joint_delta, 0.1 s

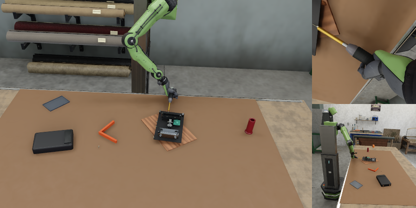R joints -51 32 96 -3 -139, 214 -362 811, 98 -7 -20, -19 14 -97, 0, tips 35 64 103, 20 38 68, 6 37 67, -10 34 61. Torso joints 837. Base. Camera 188 -2005 1953, -7 80 -60, 99 12 4

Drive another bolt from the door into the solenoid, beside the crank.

R495506514487505500t499501500i502507490m500509491r499509490 B500500500
